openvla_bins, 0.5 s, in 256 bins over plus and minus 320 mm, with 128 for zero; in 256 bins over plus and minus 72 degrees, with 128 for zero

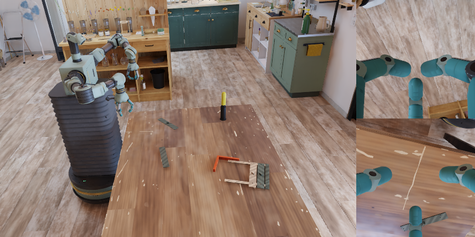R -369 -44 1961, 5 86 50, 26 -50 83, 64, tips 0 -40 142, 35 20 142, -35 20 141. L -370 -337 2462, 6 86 51, -97 16 -17, 15, tips 0 16 133, 13 -7 133, -14 -8 133. Base. Camera 1112, -6 -86 -51

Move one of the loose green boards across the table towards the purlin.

128 129 127 128 128 128 115 128 128 128 128 128 128 128 128 128 128 128 126 128 128 128 27 128 128 128 128 128 128 128 128 128 132 89 129
